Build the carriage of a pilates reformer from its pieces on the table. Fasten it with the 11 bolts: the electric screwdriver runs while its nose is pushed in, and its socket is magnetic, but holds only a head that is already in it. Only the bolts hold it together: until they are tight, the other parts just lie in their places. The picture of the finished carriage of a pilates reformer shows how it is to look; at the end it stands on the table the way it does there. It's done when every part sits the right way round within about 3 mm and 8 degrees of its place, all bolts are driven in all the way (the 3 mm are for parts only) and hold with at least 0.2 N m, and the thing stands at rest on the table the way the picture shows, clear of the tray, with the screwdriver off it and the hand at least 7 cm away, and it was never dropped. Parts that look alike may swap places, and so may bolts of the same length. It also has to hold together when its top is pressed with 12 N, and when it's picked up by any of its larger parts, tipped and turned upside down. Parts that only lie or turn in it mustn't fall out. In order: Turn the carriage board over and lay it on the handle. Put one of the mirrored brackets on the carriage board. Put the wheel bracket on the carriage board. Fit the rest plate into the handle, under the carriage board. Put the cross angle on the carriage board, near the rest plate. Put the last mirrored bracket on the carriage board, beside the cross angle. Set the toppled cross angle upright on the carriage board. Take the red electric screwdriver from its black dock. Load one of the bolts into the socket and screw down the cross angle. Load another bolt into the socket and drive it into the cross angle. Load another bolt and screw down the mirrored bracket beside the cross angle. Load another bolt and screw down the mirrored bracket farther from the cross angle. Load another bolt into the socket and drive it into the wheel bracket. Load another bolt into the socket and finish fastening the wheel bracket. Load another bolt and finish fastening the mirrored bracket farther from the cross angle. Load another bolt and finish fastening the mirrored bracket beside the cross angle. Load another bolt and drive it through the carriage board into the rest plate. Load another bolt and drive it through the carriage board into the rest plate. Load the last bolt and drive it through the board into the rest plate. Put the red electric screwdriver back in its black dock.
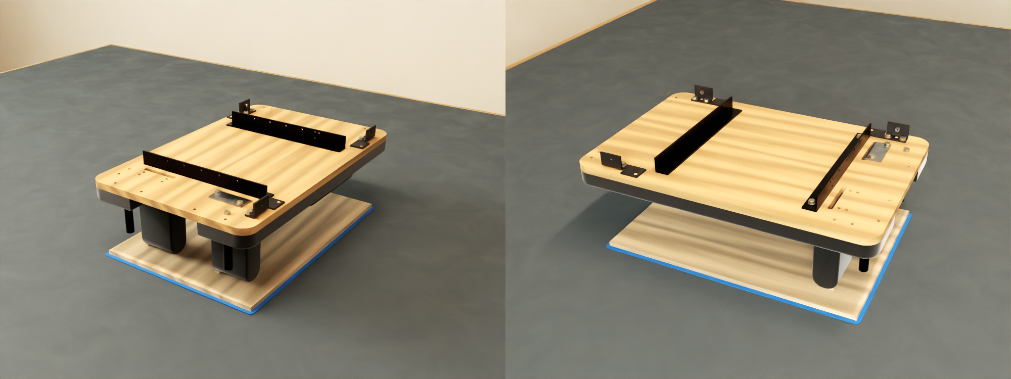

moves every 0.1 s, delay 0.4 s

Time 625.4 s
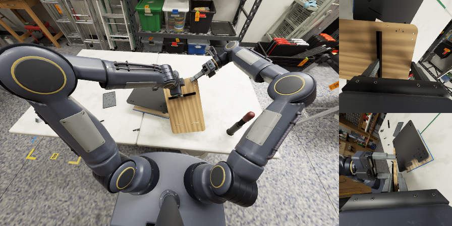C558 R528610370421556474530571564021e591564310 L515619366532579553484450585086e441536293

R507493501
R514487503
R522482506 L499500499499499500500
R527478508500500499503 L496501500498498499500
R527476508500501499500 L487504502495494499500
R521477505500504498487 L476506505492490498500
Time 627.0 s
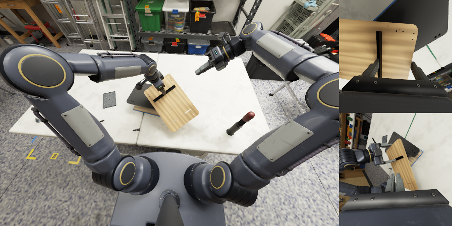C558 R532593365428569500563565542004e589545288 L485628374517592535442480579086e434540297

R469520472497525489500 L455514512485479497500
R470524472497524490500 L457514511486480497500
R471527474497523490500 L465515508489484498500
R473529475497522490500 L476516505492488499500
R475531473497521491500 L487516503495493499500
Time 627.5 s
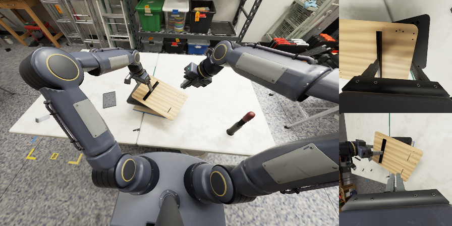C558 R513601349453585526587549497004e579534268 L458636384512599510414505551086e429546309

R478531472497520492500 L495513502
R481528477497518493500 L500507500
R486521484498513494500 L501500499500500499500
R493512491499507497500
L501498499
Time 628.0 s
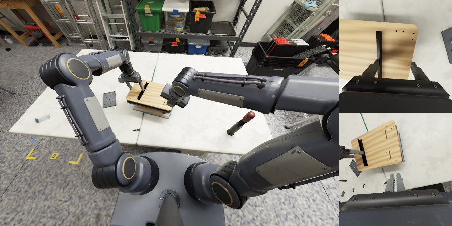C558 R500616336479592533587533465004e570532271 L444645386513599497405513527086e427556316

hold
L501498499
R500499499
hold
hold
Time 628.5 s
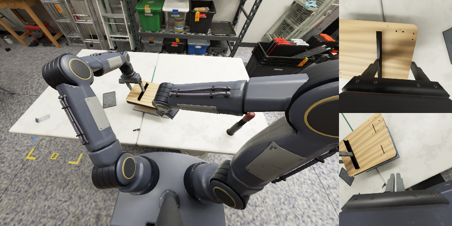C558 R494628327493594533581525446004e557535274 L444650385513599497405513527086e427560316

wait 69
L500498499500499500500
L500499499
L500500499500500500500
L501501499500500500500
L501501500
L501501500
L500500499
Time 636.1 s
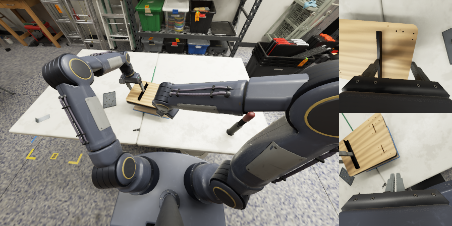C558 R493624329493594533580525446004e556531276 L444647388512599497404512527086e426556319

L499500498
L499500497
L500500497
hold
hold
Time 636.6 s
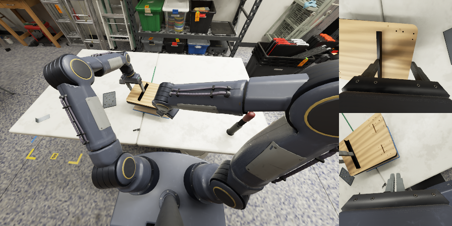C558 R494625329493594533581525447004e558532276 L444649387513599497404513525086e427557318

L502499500
hold
L501500501
L500500500
L500500500500500499500
L500500499
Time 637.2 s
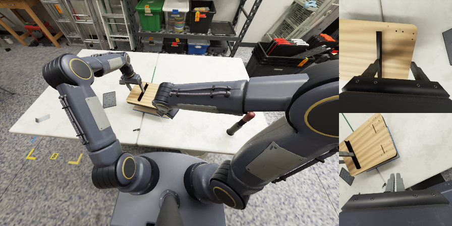C558 R493624329493594533580525446004e556531276 L443648388512599497404512527086e426556320

L500501498
hold
L501501499
L501501500499500499500
L501502500
hold
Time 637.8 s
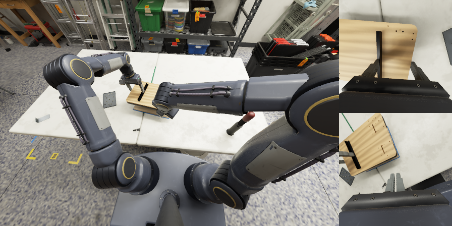C558 R493624329493594533580525446004e556531276 L443648388512599497405512527086e426556320

hold
hold
hold
hold
hold
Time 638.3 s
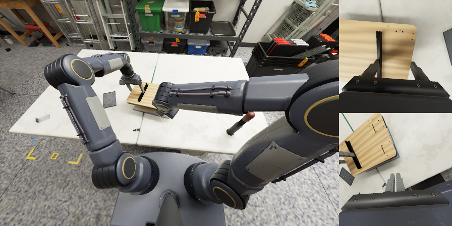C558 R493624330493594533580525446004e556531276 L443649388512599496405513527086e426557321

hold
hold
hold
hold
hold
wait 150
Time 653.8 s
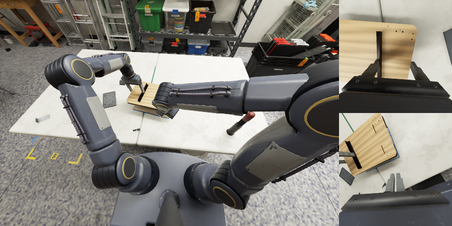C558 R493624329493594533580525446004e556531276 L443649388512599496405513527086e426557321

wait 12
L501500499
hold
hold
hold
hold
hold
hold
hold
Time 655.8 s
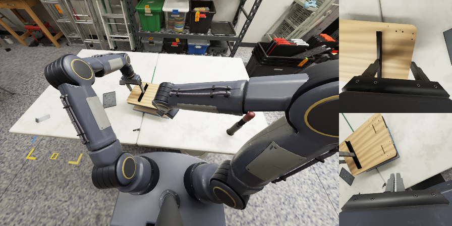C558 R493624330493594533580525446004e556531276 L443649388512599496405513527086e426557320

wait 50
L500499499
L500498499499500500500
L500497499
L500498499499501501500
L500498498498501501500
L500499498
hold
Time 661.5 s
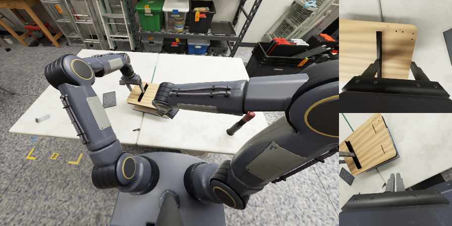C558 R493624329493594533580525446004e556531276 L443649388512599496405513527086e426557321

L500499498500501500500
L500499499500501501500
L500500499
hold
L500501498
L500501499500500500500
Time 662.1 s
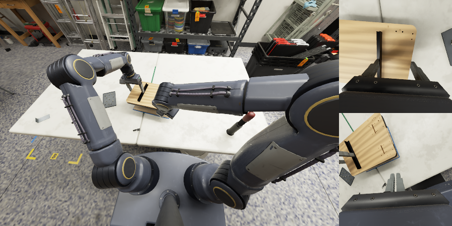C558 R493624329493594533580525446004e556531276 L443649388510599494405512527085e427557321

hold
L500500499500500500500
hold
hold
hold
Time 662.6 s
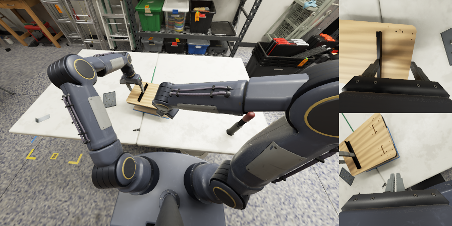C558 R493624329493594533580525446004e556531276 L443649388509599494404511527086e427557321

hold
hold
hold
hold
hold
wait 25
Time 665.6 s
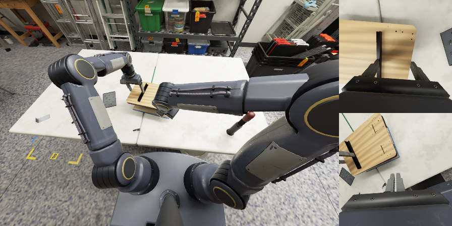C558 R493624329493594533580525446004e556531276 L443649388508599494404510527085e428557321

hold
hold
hold
hold
hold
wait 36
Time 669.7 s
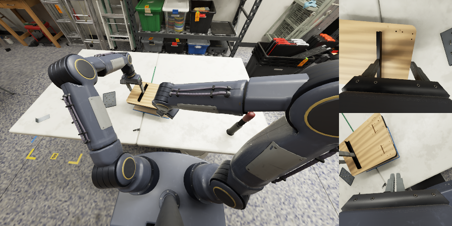C558 R493624329493594533580525446004e556531276 L443649388508599494404510527085e428557321

hold
hold
hold
hold
hold
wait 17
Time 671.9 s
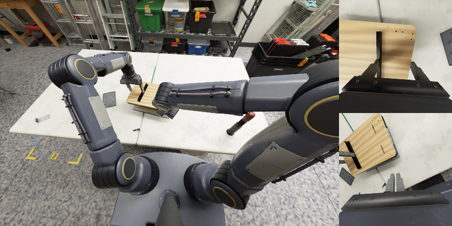C558 R493624329493594533580525446004e556531276 L443649388508599494404510527085e428557321

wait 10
L501499499
L502499499
L502500498
L503500498
hold
L503500498
hold
L502500498
L501500499
L501500499
hold
L501500499
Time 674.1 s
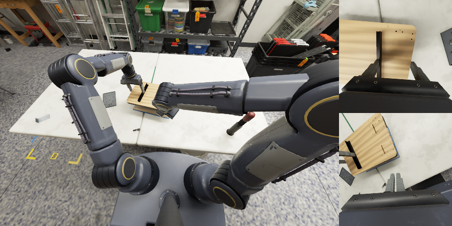C558 R493624329493594533580525446004e556531276 L443649388508600494404509528085e428557321

hold
L501500499
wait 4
L501499499500500499500
hold
hold
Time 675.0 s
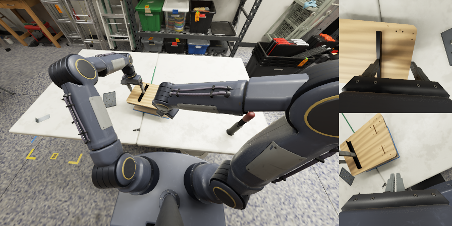C558 R493624329493594533580525446004e556531276 L443650388508600494404509527085e428557322

hold
hold
hold
hold
hold
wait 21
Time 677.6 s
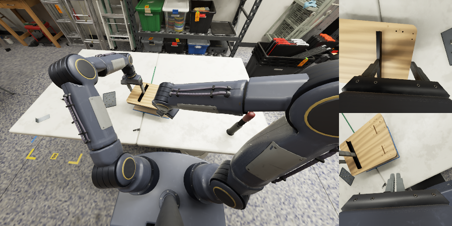C558 R493624329493594533580525446004e556531276 L443650388508600494404509528085e428557321

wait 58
L501499499499500499516
hold
hold
hold
L500500499500500499500
hold
L501499499
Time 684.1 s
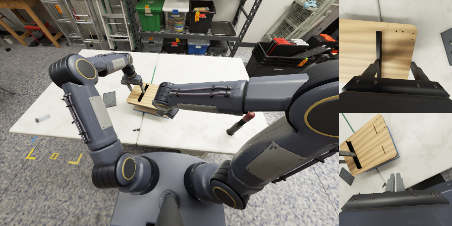C558 R493624329493594533580525446004e556531276 L443650388507600494404509528086e428557322

L501494499
L501487499
L501481499
L501479499
L501480500
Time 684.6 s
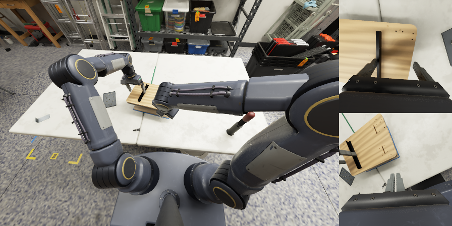C558 R493624329493594533580525446004e556531276 L443650388509599494404510527102e428558322

L501483500
L501488500
hold
hold
hold
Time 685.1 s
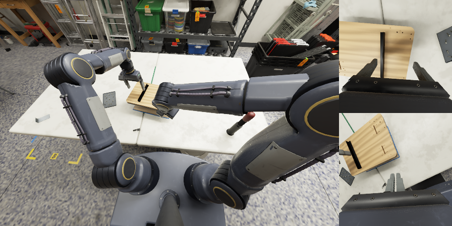C558 R493624329493594533580525446004e556531276 L443642388509599494404510527102e428555319

hold
hold
hold
L501499499
hold
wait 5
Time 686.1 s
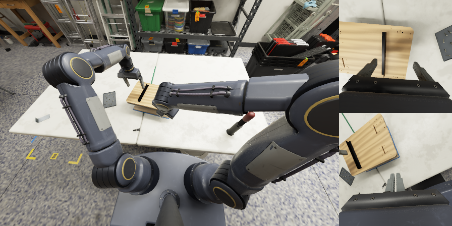C558 R493624329493594533580525446004e556531276 L444639388509599494404510528102e429554319

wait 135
L501499499500500500473
L500498494500495500500
L500496487500488500460
L500493479500481501460
L501492474499476502460
L501492470499473502460e497481475
L500492469499472502463
L499493470499473501500
L501496471499472501500
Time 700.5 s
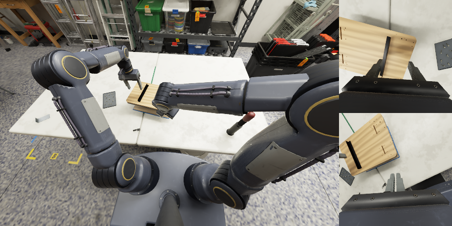C558 R493624329493594533580525446004e556531276 L444637382509600495401509508065e428550314

L501501471499472502500
L501506470499472502500
L501509469499472502500
L501510469499472502500
L500511470500472501500
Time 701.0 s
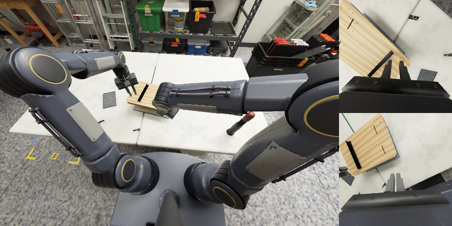C558 R493625330493594533580525446004e556531276 L444635367508600498410506457020e428541300

L500512470500472501500
L500514468499472502500
L500516468499472502500
L499520468499472502500
L499524469499472501500
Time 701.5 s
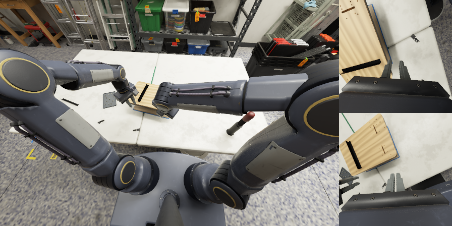C558 R493625330493594533580525446004e556531276 L444640351505600501444504417020e428536290

L499528470499472501500
L499528471499473502500
L500526474499476502500
L500521479500480501500
L500512487500487501500
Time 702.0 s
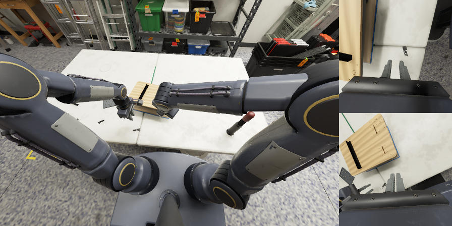C558 R493625330493594533580525446004e556531276 L443651335502600501492501400020e429534284

hold
hold
hold
hold
hold
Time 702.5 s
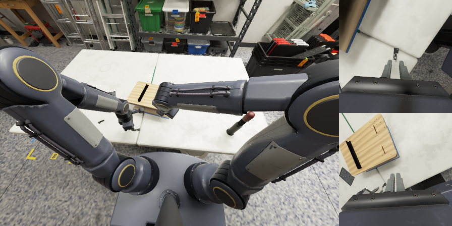C558 R493625330493594533580525446004e556531276 L443662325499600500527500404020e433534290

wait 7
L500500499
L500505499
L500512499
L501518499
L501520499
L501516498
L501510498
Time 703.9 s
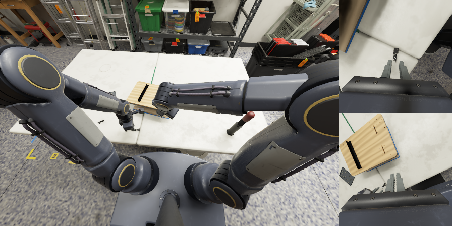C558 R493625330493594533580525446004e556531276 L443664325499600500526500403020e433535291

L501505499
hold
L500500499
L500499499500500500480
hold
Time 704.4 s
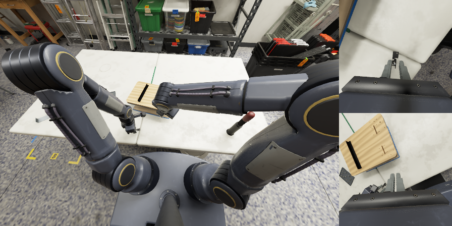C558 R493625330493594533580525446004e556531276 L443672324499600500526500404020e437539301

hold
hold
hold
hold
hold
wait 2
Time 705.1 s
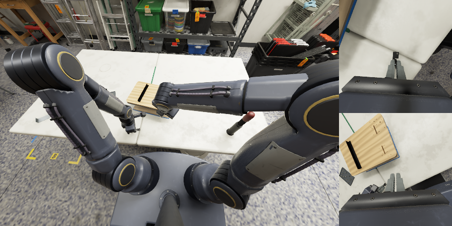C558 R493625330493594533580525446004e556531276 L443672325499600500526500404004e437539302

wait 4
L501494499
L501486500
L500480507501503500500
L498477515500506500500
L496475524500509500500
L495474532500512500500
